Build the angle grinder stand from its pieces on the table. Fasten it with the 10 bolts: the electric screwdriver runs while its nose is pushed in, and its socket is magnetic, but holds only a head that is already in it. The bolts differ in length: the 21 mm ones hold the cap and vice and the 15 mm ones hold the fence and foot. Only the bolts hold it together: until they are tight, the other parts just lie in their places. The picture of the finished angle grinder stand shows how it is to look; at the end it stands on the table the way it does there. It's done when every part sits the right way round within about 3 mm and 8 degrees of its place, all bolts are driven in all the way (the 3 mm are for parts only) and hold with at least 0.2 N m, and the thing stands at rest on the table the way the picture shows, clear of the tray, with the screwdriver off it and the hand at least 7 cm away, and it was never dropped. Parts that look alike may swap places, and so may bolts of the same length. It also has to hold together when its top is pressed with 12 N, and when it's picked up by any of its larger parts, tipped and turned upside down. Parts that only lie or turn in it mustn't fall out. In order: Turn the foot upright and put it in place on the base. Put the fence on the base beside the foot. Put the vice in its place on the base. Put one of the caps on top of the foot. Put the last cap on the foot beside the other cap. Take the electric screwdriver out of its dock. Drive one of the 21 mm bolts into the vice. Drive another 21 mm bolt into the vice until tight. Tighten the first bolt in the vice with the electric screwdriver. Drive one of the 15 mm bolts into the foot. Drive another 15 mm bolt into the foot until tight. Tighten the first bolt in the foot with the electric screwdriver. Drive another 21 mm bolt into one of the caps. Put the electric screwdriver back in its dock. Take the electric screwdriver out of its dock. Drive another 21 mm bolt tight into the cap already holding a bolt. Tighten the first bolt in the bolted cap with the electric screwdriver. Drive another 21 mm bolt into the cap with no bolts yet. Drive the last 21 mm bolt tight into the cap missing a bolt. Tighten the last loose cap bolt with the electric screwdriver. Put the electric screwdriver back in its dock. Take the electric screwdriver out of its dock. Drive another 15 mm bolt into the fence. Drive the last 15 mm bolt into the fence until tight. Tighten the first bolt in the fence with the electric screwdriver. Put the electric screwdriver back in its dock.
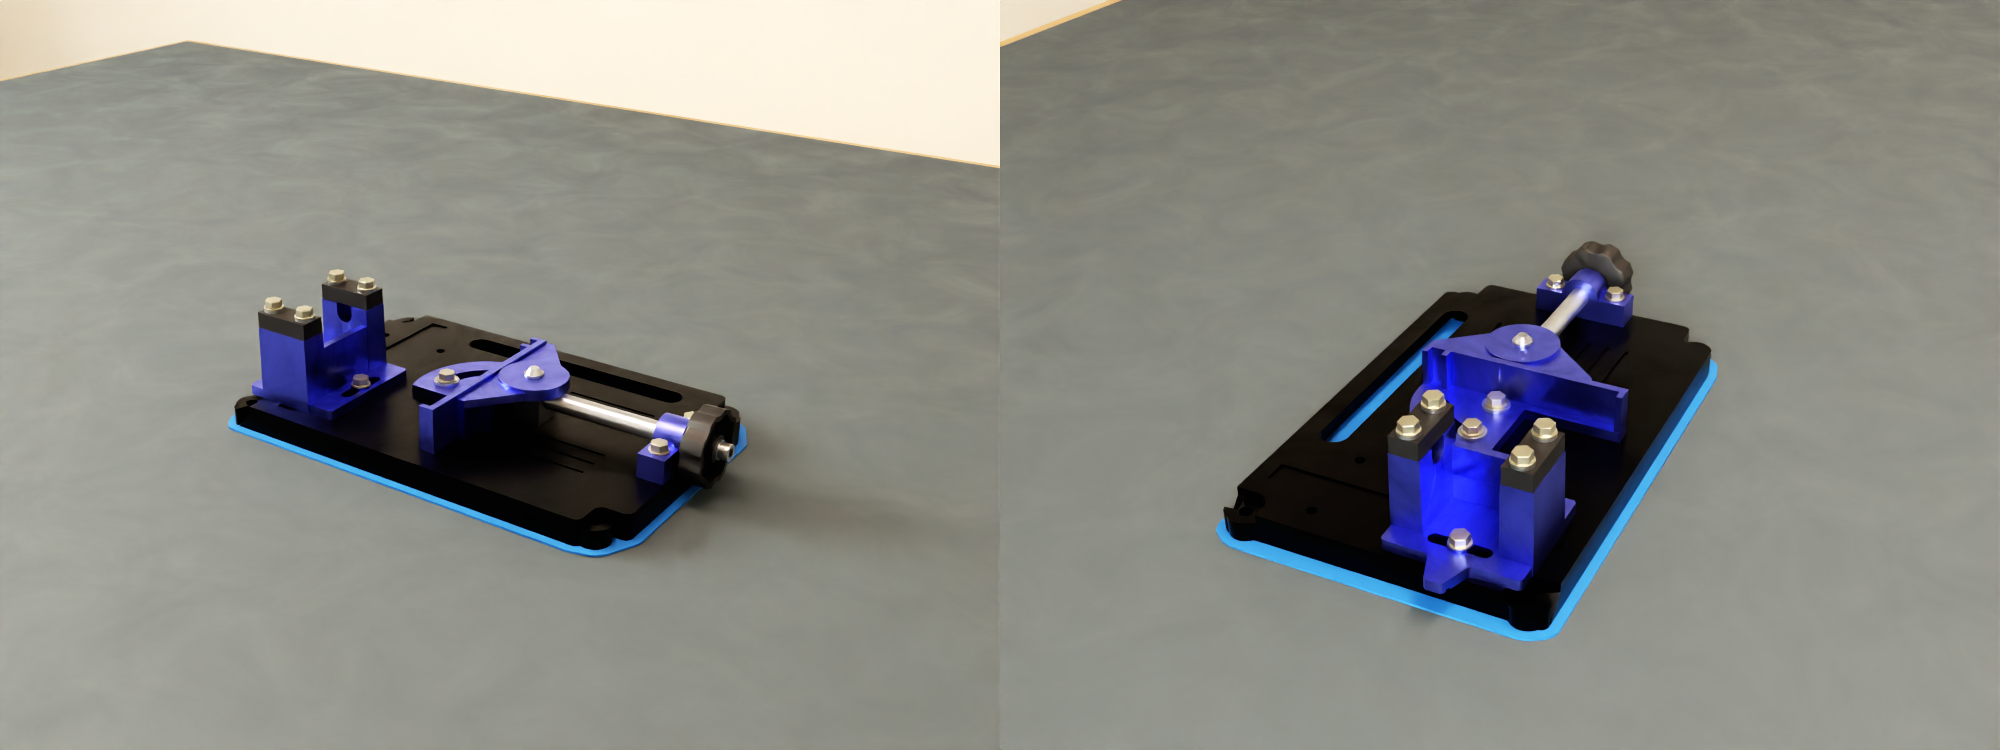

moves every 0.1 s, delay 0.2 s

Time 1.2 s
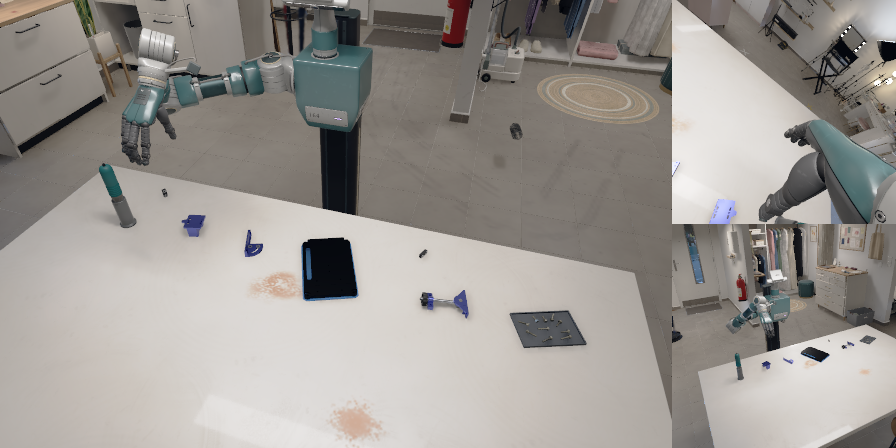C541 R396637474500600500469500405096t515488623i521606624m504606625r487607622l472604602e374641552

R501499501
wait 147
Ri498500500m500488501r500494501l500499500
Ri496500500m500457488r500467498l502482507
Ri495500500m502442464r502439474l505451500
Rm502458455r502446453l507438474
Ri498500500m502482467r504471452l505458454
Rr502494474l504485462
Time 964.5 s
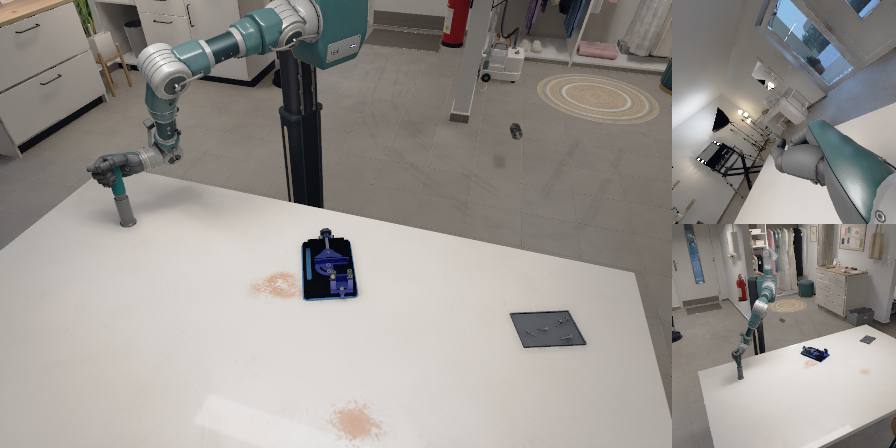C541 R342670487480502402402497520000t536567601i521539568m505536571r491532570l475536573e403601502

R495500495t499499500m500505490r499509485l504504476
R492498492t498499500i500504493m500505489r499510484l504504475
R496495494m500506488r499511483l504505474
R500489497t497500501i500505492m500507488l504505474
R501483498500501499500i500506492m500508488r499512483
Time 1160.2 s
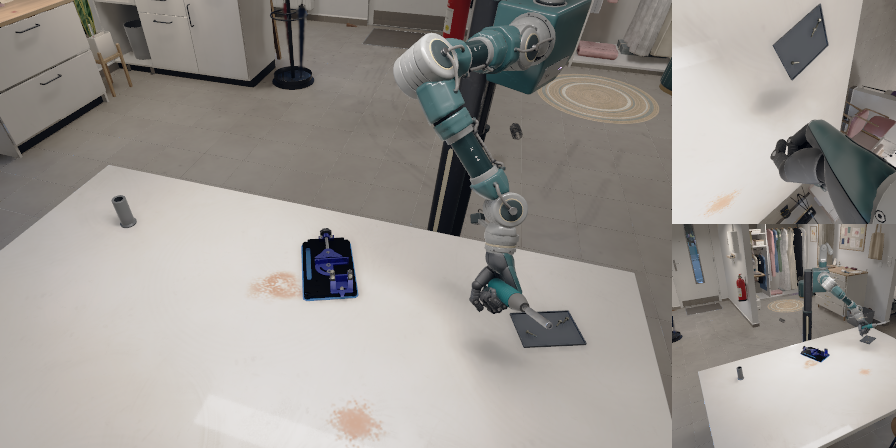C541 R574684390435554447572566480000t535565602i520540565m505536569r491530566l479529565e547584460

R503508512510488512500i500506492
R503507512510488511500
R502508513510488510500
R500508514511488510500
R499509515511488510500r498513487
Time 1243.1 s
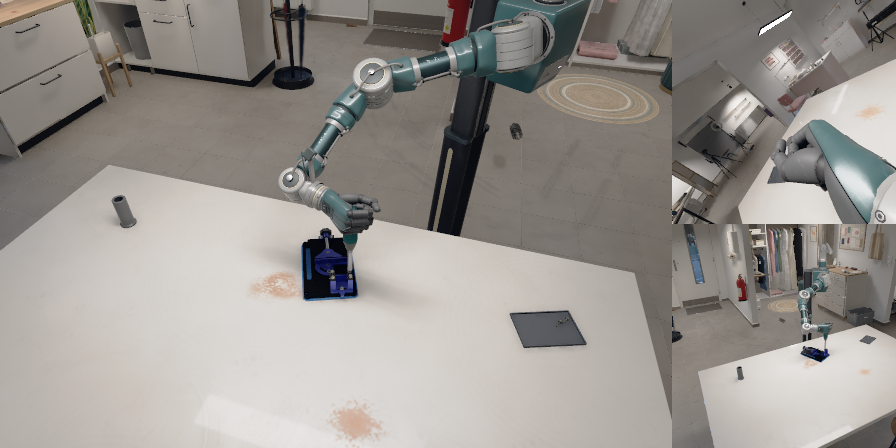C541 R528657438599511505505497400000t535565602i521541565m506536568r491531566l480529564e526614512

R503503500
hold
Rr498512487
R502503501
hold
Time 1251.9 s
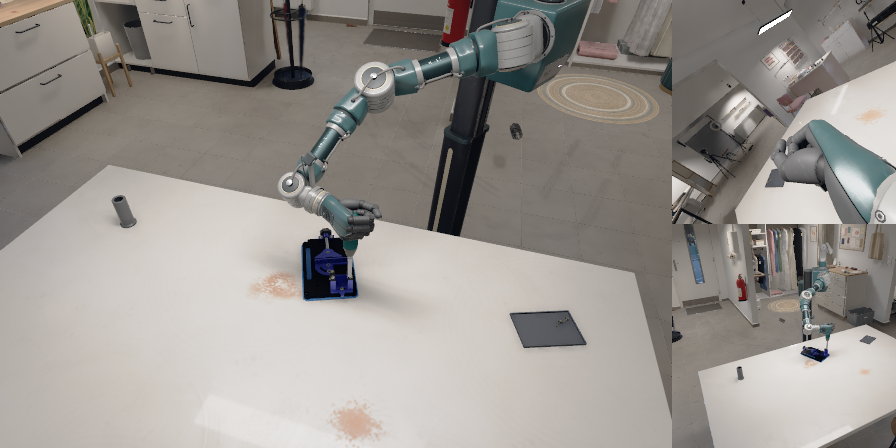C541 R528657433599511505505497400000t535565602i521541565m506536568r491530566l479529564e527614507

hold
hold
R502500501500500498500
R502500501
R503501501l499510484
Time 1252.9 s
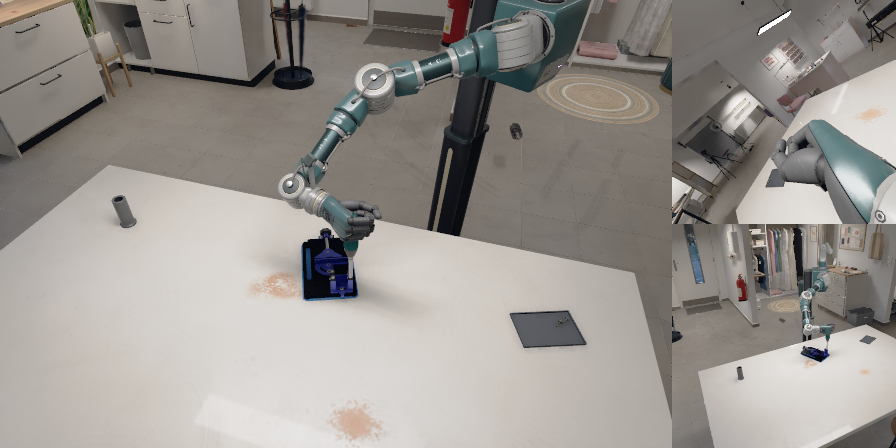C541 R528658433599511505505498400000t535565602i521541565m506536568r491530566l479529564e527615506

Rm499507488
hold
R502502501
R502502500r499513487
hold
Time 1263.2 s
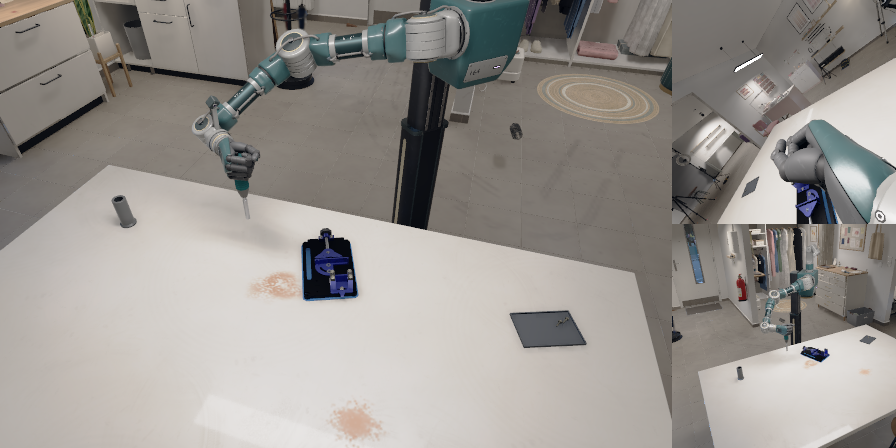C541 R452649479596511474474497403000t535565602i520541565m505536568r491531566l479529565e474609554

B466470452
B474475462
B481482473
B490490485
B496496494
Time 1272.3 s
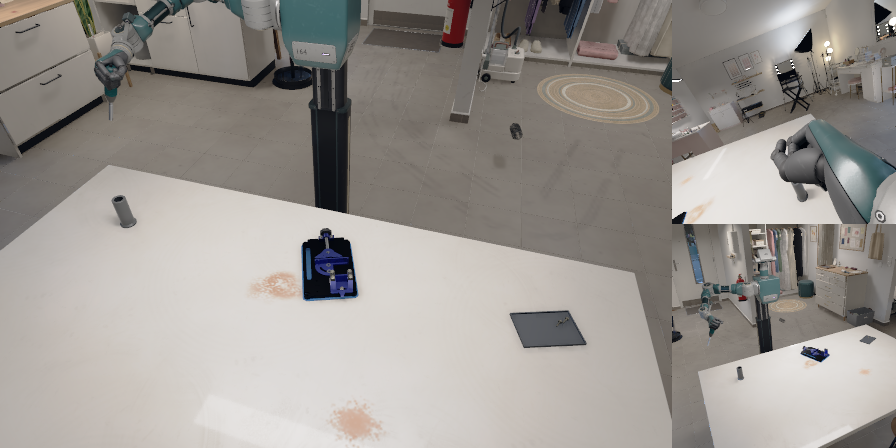C541 R350630540554548431430480431000t535565602i520541564m505537568r491531565l479529564e382590654

R507494448498498500500
R506495449497499499500
R505495450496500498500
R504495450496501497500m500506488
R502495450495503496500r499513488
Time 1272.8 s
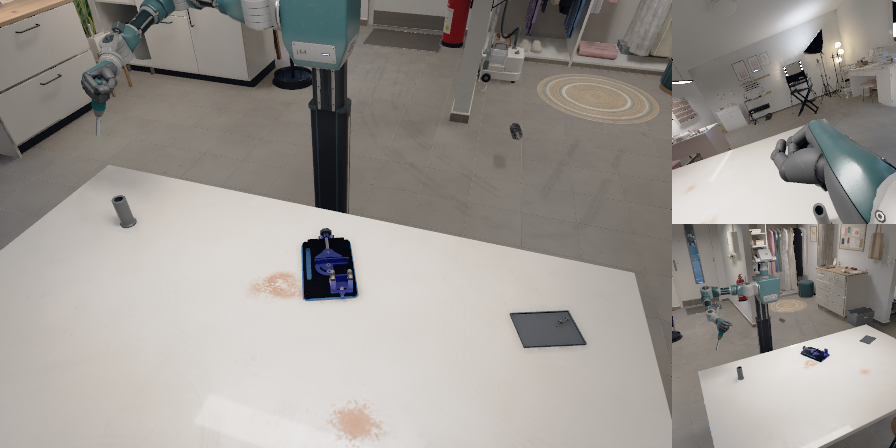C541 R354628514557545431433477430000t535565602i520541564m505537568r491531565l479529564e370593636

R499495451495504495500
R497497457495506493500
R495499463495507493500
R494502468496509492500
R493504472496511491500
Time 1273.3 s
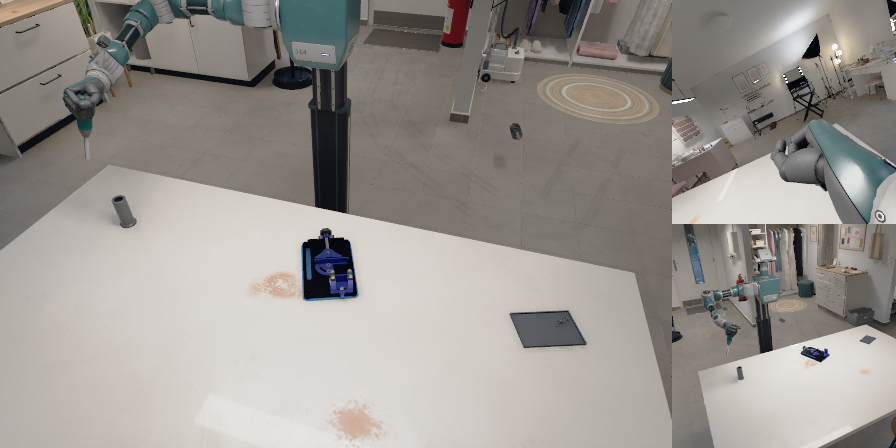C541 R353626489557532424427478436000t535565602i521541564m506537568r491531565l479529564e363595616

R492508476496512490500e497512476
R491511485496514490500
R491515494497515490500
R491517506498515491500
R493520514500514492500
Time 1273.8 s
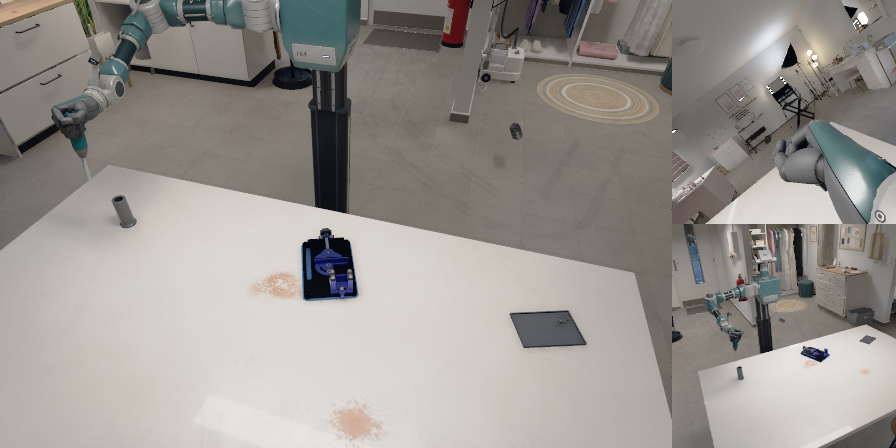C541 R348629476545516412413488452000t535565602i521541564m506537568r491531565l479529564e362599605

R496521516500510494500
R500519511500506497500r498512487
R501518505
R502514502
R501509501
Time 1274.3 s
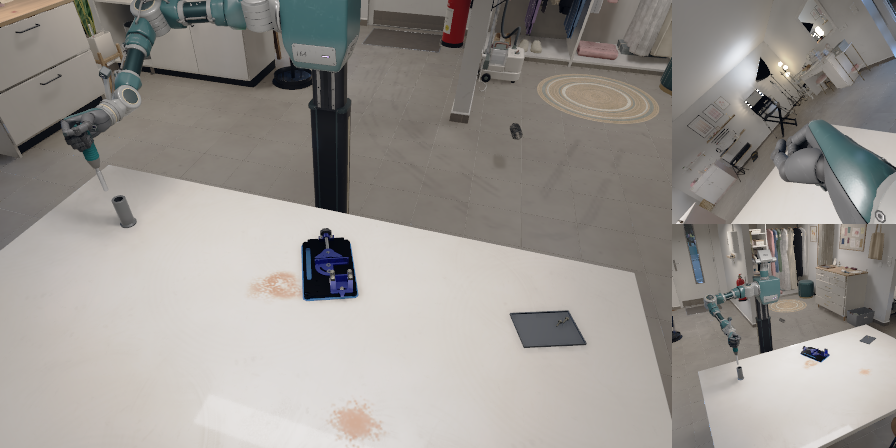C541 R345639481531510405405497469000t535565602i521541564m506537568r491531565l479529564e362601606

hold
R502499501
hold
hold
hold
hold
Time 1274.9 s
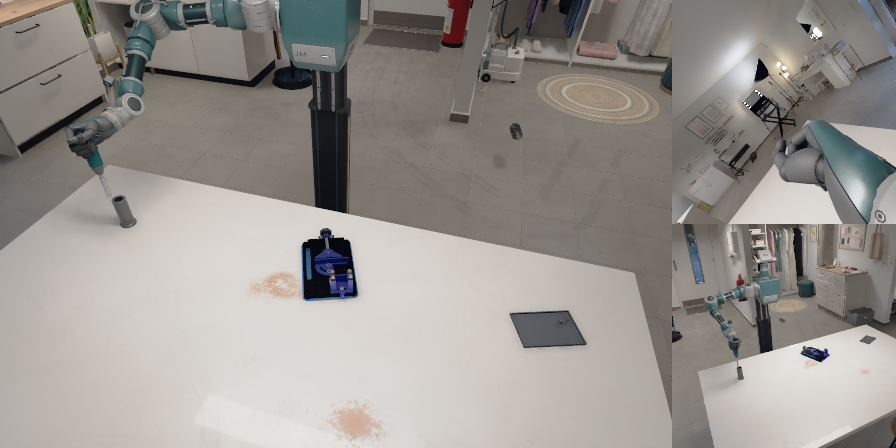C541 R345643481531510405405497469000t535565602i520541564m506537568r491531565l479529564e362602605

hold
hold
hold
hold
hold
Rl498510484
hold
hold
Rl499510484
hold
Rm499507488r498513488
hold
hold
hold
Rl500510484
hold
hold
hold
Rl499510484
Rm500507488
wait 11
R502498501
R504498503501500500500
R506499504r499512487
R506499504
R506500504
R506499504501500500500
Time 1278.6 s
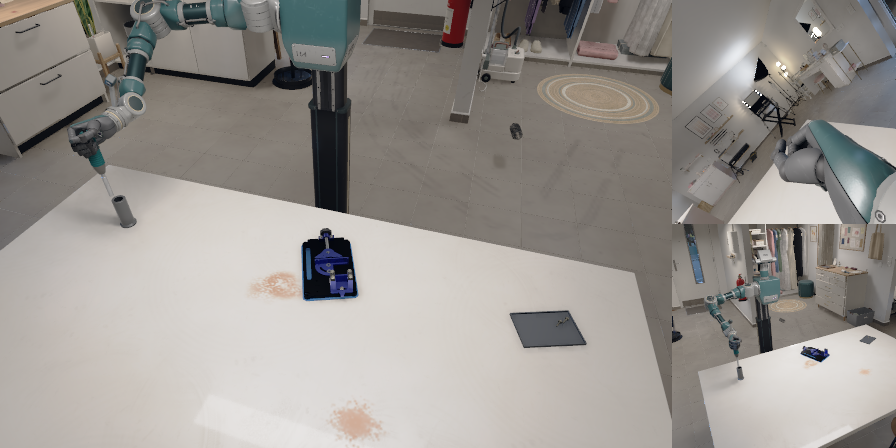C541 R346643482531510405405497469000t535565602i520541564m505537568r491531565l479529564e362602606

R506500504
R504501502
R503504501
R502505500
R502505501
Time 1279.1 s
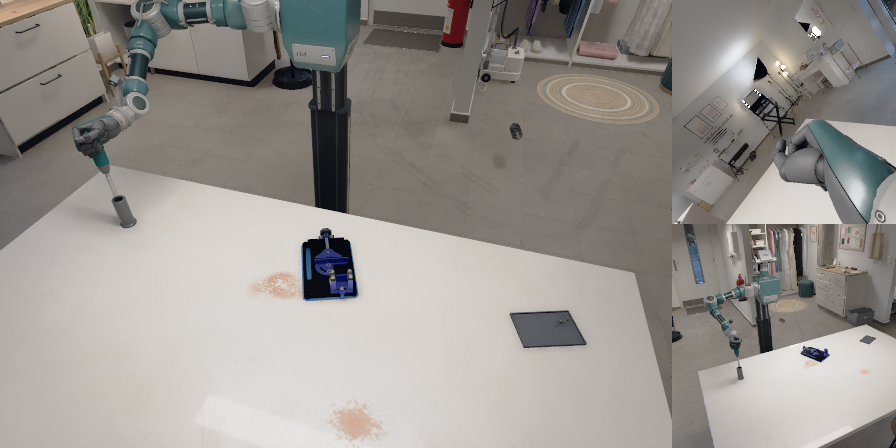C541 R348645483531510406405498469000t535565602i520541564m505537568r491531565l479529564e362602606

R502505501
R502505501
R502505501
R502505501
R502505501
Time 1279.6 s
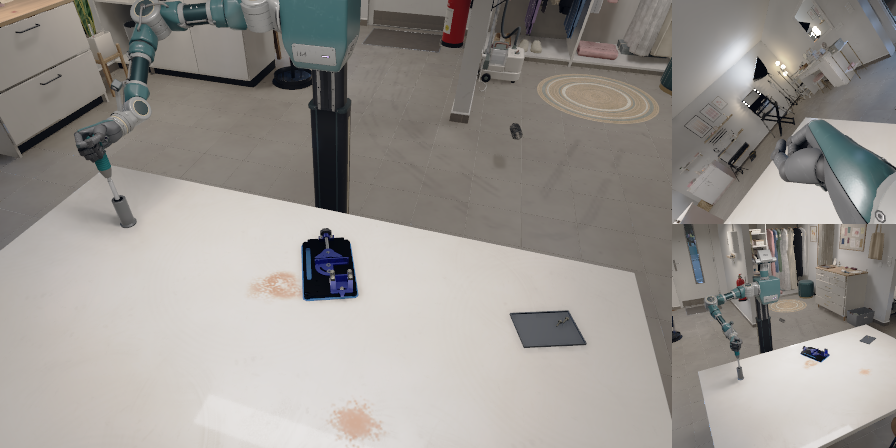C541 R348648483531510406405498468000t535565602i520541564m505537568r491531565l479529564e362603605

R502504501
hold
Rr498512488
hold
hold
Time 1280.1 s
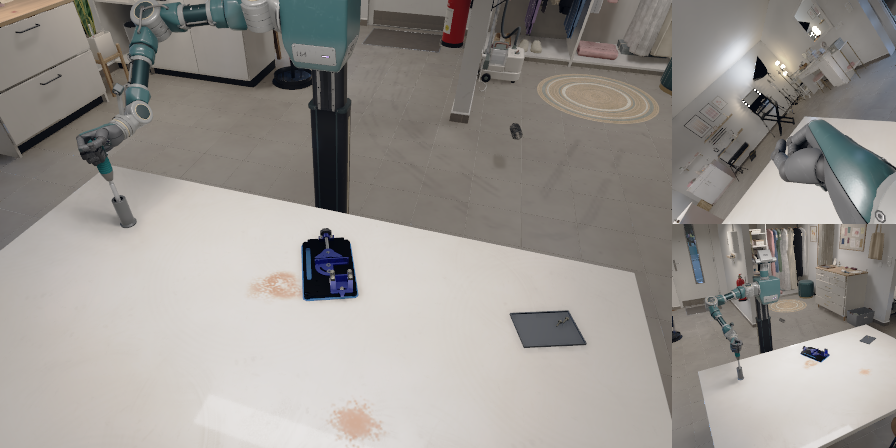C541 R348650483531510406405498468000t535565602i520541564m505537568r491531565l479529564e362604604

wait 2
R501501501
R501506502
R502513501
R502519500
R502522500
R502522500
R501519501
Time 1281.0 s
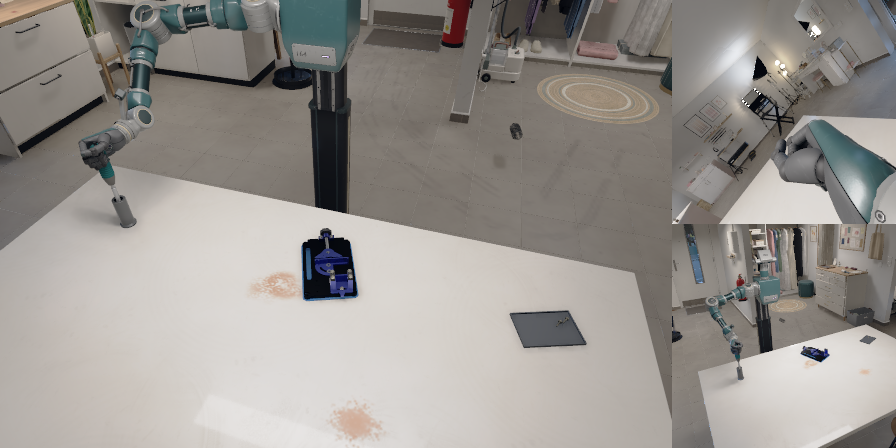C541 R348657483531510406405498468000t535565602i520541564m505537568r491531565l479529564e362607600

R502515501
R502510502
hold
hold
hold
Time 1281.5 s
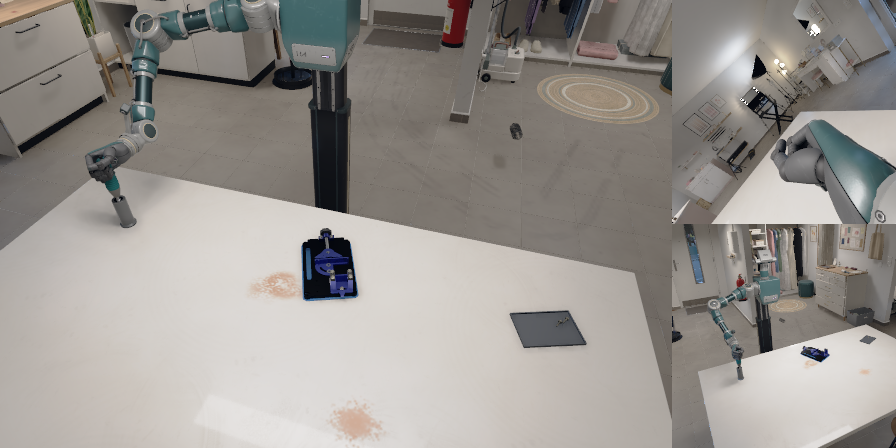C541 R348665483531510406405498468000t535565602i520541564m505537568r491531565l479529564e362610597

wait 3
R501500500
R501502501
R502504501
R502504501
R502503500
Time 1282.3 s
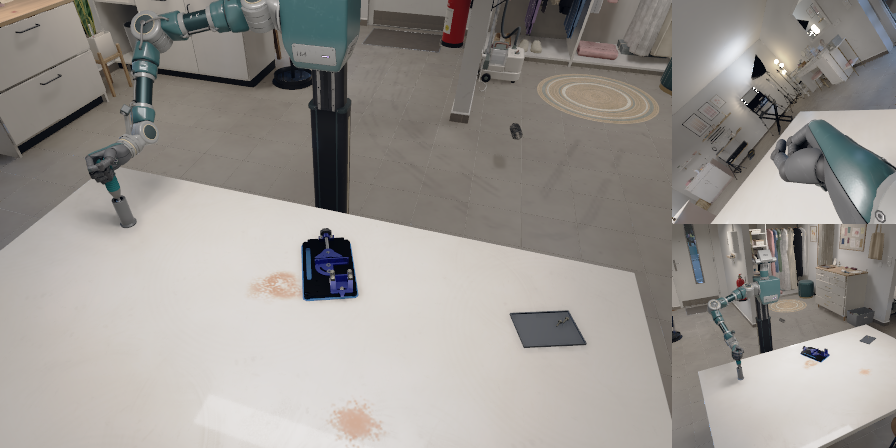C541 R348666483531510406405498468000t535565602i520541564m505537568r491531565l479529564e363610597

R502503500
R502503501
R501504501
R501504501
R501498501
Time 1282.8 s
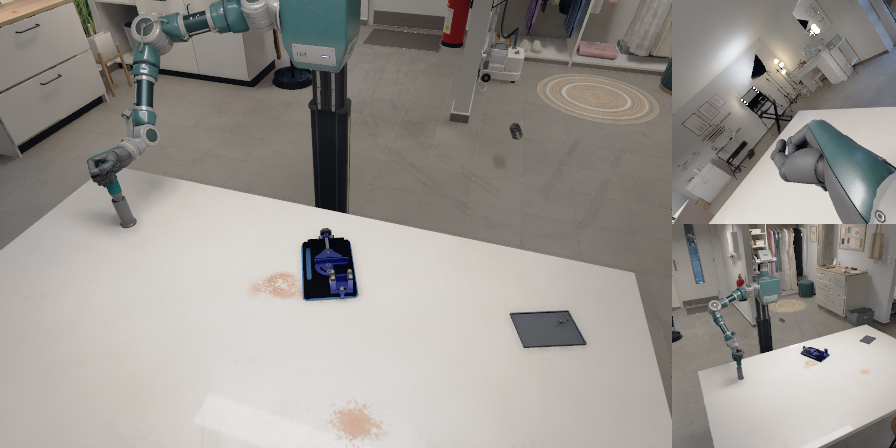C541 R348668483531510406405498468000t535565602i521541564m505537568r491531565l479529564e363612596

R501498501
hold
hold
hold
hold
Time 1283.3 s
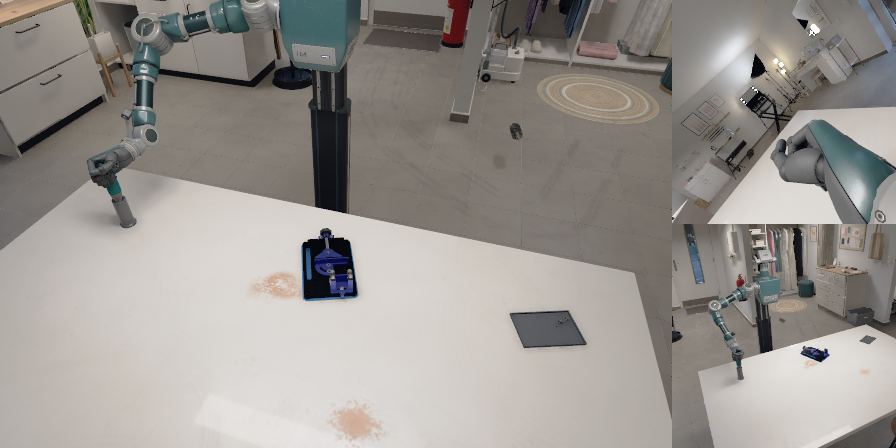C541 R348668483531511406405498468000t535565602i521541564m505537568r491531565l479529564e363612596

hold
hold
hold
hold
hold
hold
Rl499510485
hold
hold
hold
hold
hold
Rl499510484
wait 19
R501498501
R501497501
R501496501
hold
hold
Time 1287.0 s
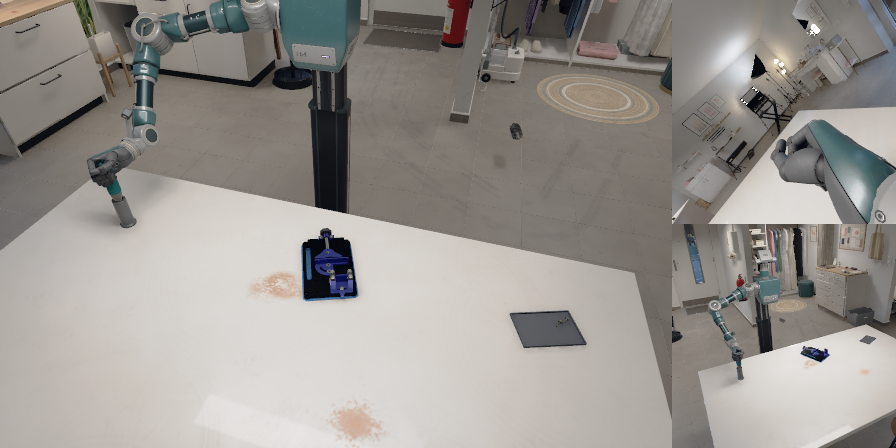C541 R348668483531510406405498468000t535565602i521541564m505537568r491531565l479529564e363611596

Rr499512487
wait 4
R500499503
R500499504
R500500504l499510483
R501502501
R501503500
R502502500
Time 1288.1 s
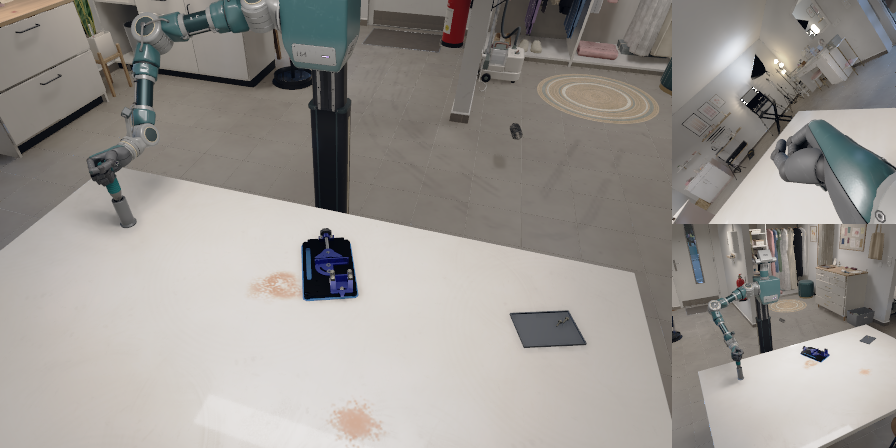C541 R347668484531510406405498468000t535565602i521541564m505537568r491531565l479529564e363611596

R502501501
R502501501
R501502501
R501502501
R501502501
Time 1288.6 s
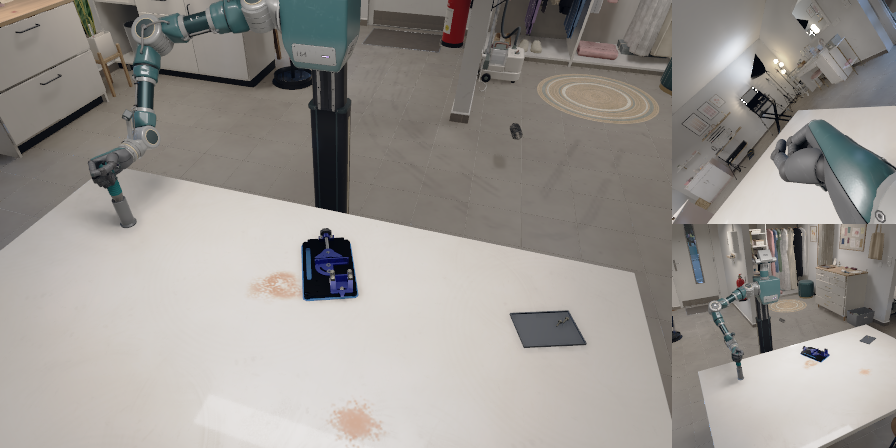C541 R348670484531510406405498468000t535565602i521541564m505537568r491531565l479529564e363612596

R502502500
Rr498513488
R502498501
Rl499510484
hold
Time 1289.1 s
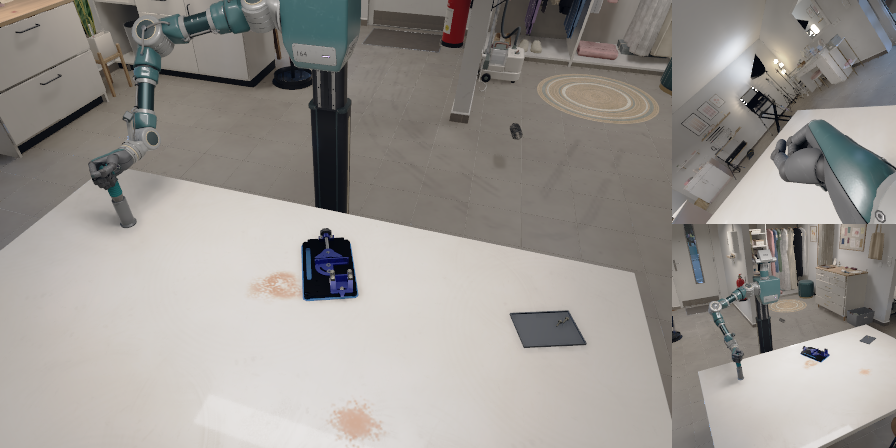C541 R347671484531511406405498468000t535565602i521541564m505537568r491531565l479529564e363613595

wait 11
Rr498512487
hold
hold
hold
hold
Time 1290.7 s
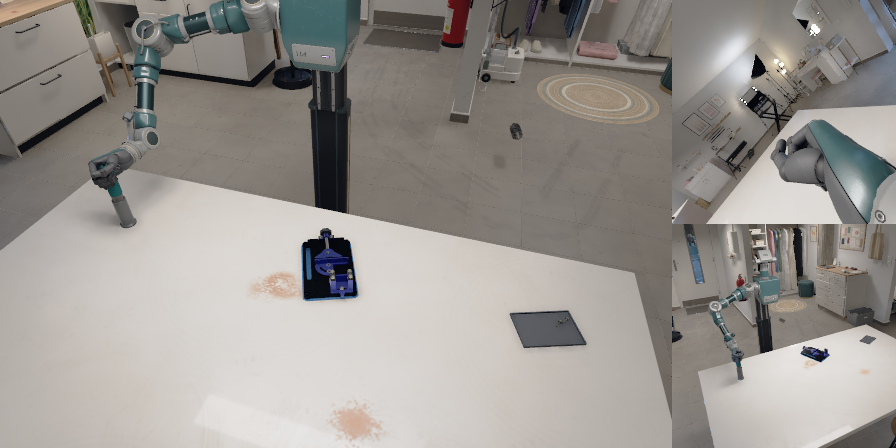C541 R347671484531510406405498468000t535565602i521541564m505537568r491531565l479529564e363613595

hold
hold
Rl500510484
hold
hold
hold
Rl499510484
hold
hold
hold
hold
hold
hold
hold
Rr499513488
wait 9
R501499501500500500500i500501500m500501498r499506494l499506492
Rt505503500i500502507m500502501r499506495
Rt518511496i501511524m500507515r498507504l499506496
Rt525521487i502524533m499525532r497517520l496510507
Rt520526479i501535530m499535535r496533533l492523518
Rt512520481i500525515m499535522r498538528l492529519
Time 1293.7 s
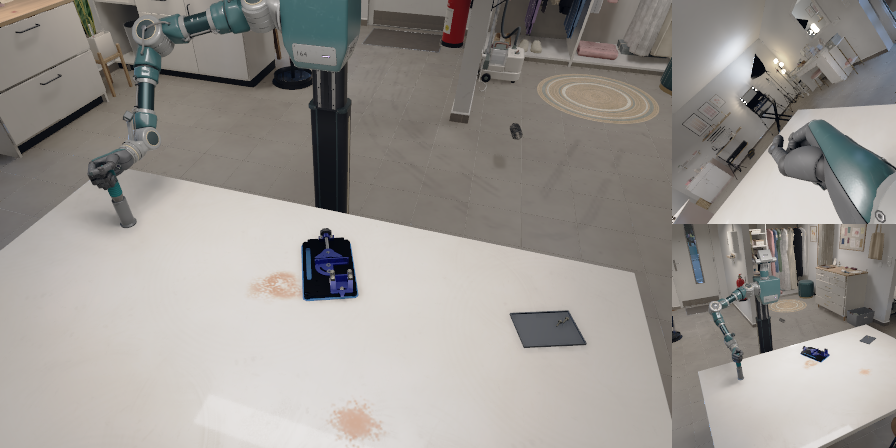C541 R348671484531510406405499468000t553575598i522551589m505545586r489537575l477533570e363613595

Ri501515506m500520509l493526513
Rt500505496i501507502m500510504r499514505l496517506
Rt500502499i501504501m500507502r500507503
Rt500500501
Rt500500501
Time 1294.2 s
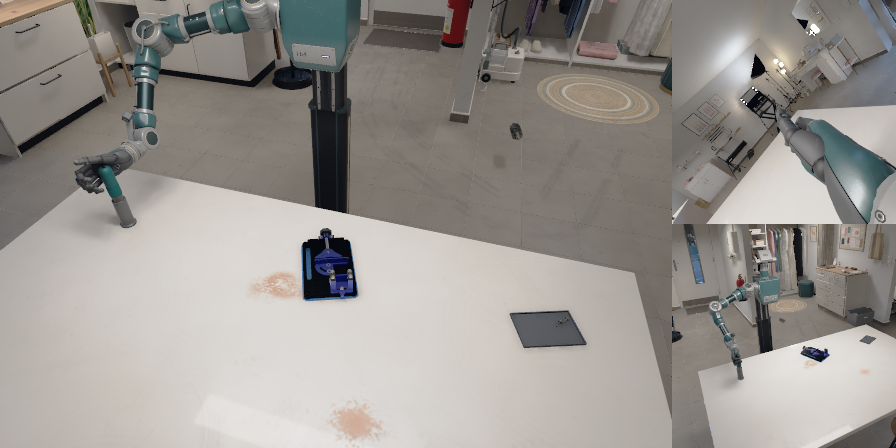C541 R347671484531510406405498468000t564596580i523580605m504581611r487576605l469568591e363613595

R500499502t499500500
R497499504t500500499
R492498507
R488497509499500499500
R483496512498500499500
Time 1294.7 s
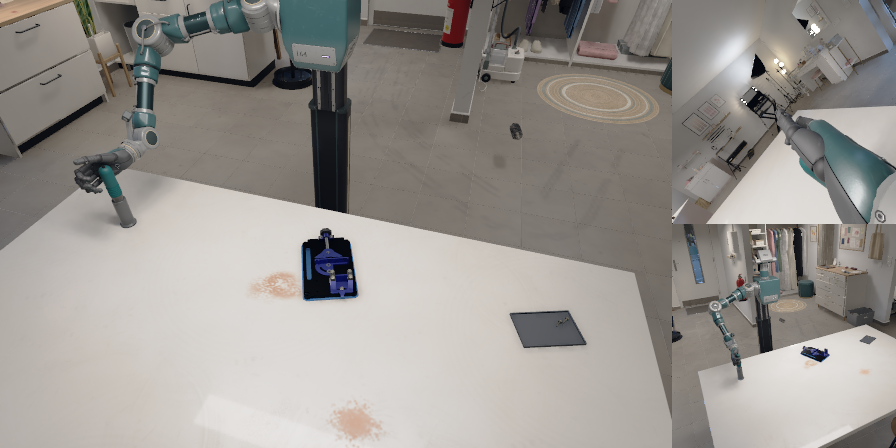C541 R346671485532510406405498468000t564595580i523580605m504584611r487578605l468568591e363612596

R479496515497500499500
R473496518497500499500
R469495520497500498500
R467495522497500498500
R468495522497500499500
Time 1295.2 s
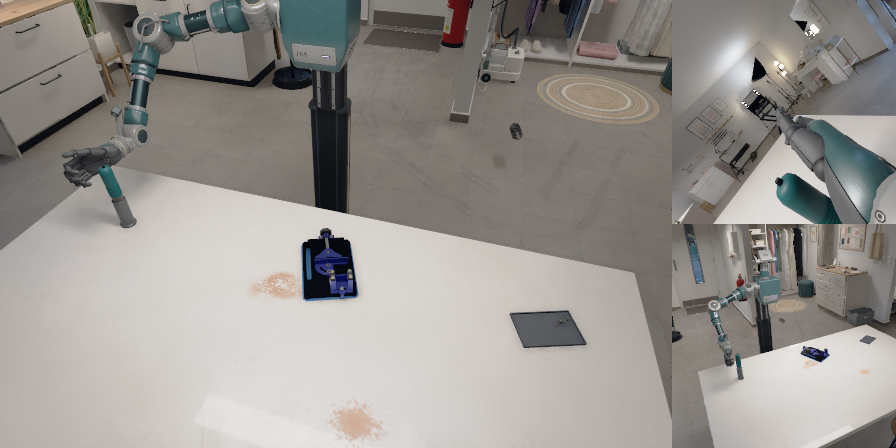C541 R333669493532505405405499468000t565595579i523580605m504584611r487578605l468568591e363612599

R471496520497500499500
R476496517497500499500
R485497512
hold
hold
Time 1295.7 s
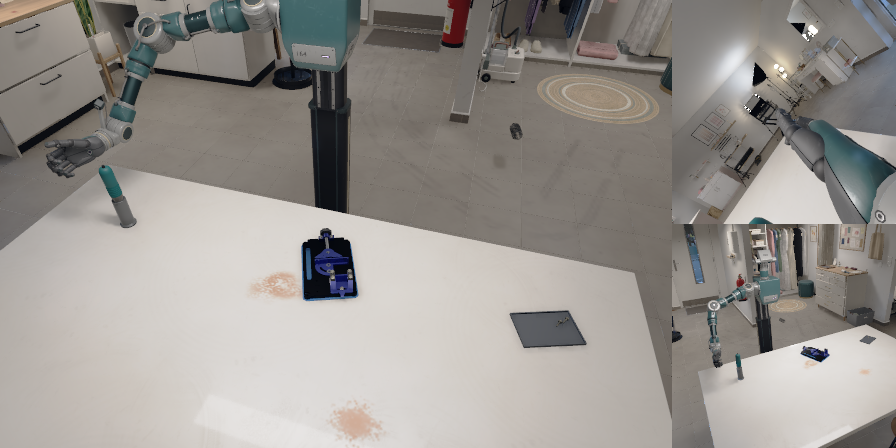C541 R320667502533501405405499467000t565595579i523580605m504584611r487578605l468568591e363612600

hold
R501499500
hold
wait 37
R506500499e500499496
R513501496
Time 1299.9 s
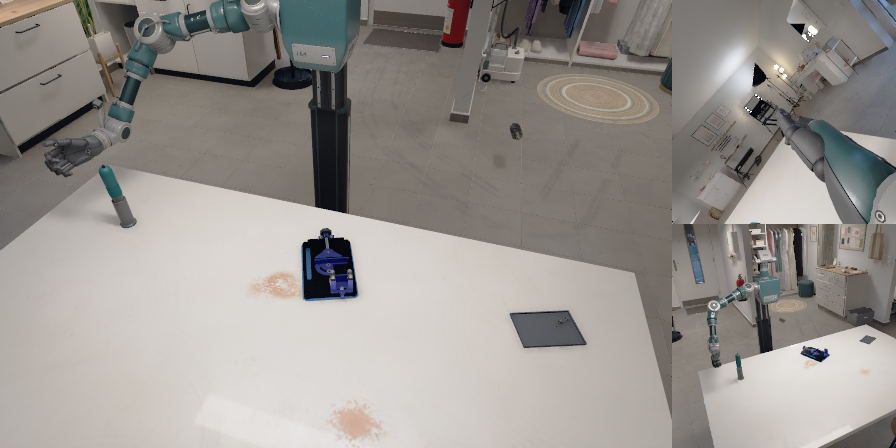C541 R319667502532501405405499468000t565595579i523580605m504584611r487578605l468568591e363612600

R521501491501500499500
R527501489
R531501488501501500500
R533502487501501500500
R530503487502500500500
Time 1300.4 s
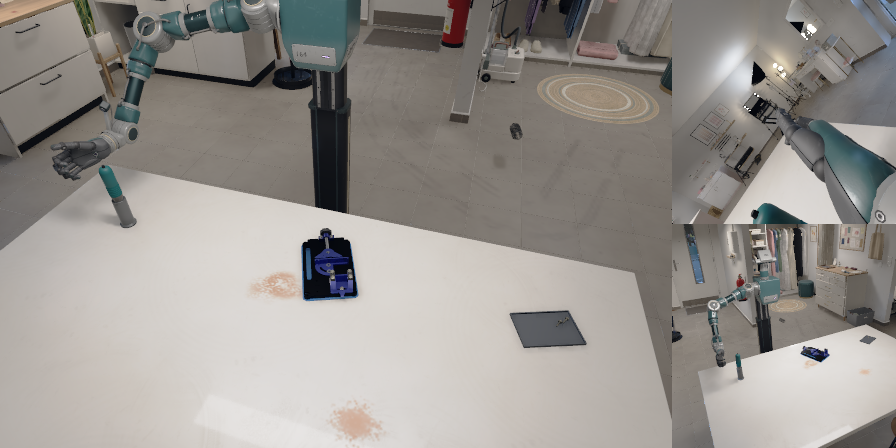C541 R329668497532501405405500468000t565595579i523580605m504584611r487578605l468568591e363611601

R525502488
R517502493
R509501497
R503499500
hold
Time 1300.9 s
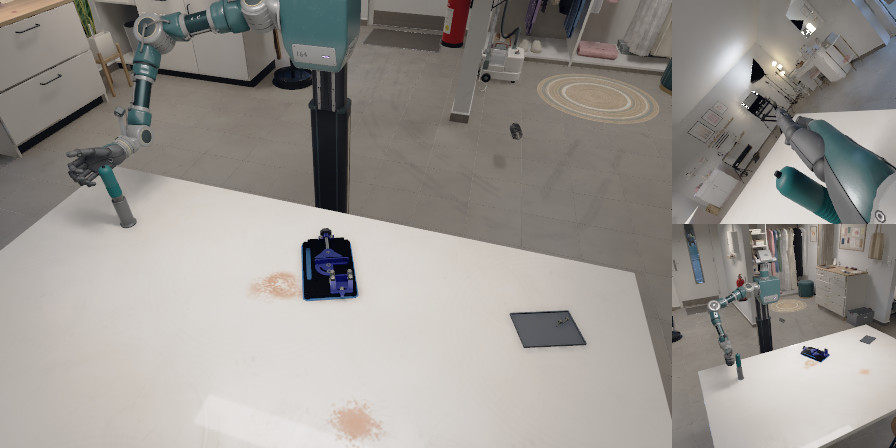C541 R339670492531503405405501469000t565595579i523580605m504584611r487578605l468568591e363612600

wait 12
R506499500
R512499497
R517499496
R518500495e500500495
R516500496
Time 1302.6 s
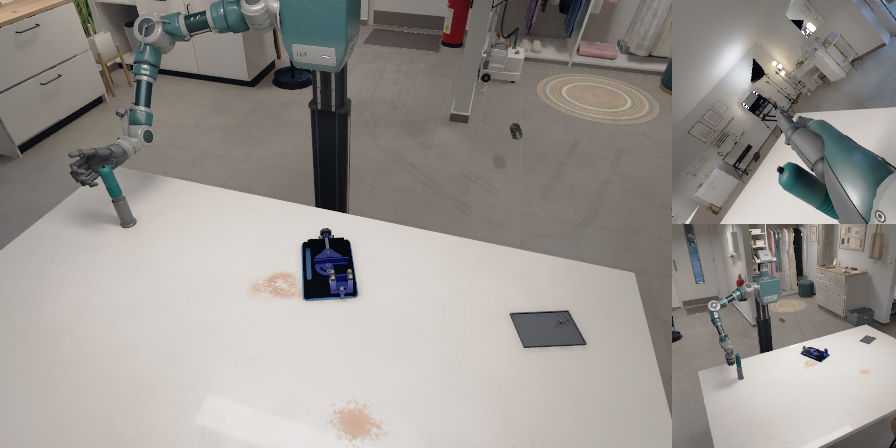C541 R342670492532503405405501468000t565595579i523580605m504584611r487578605l468568591e363613600

R513499496
R510499498
R508498499
R506498499
hold
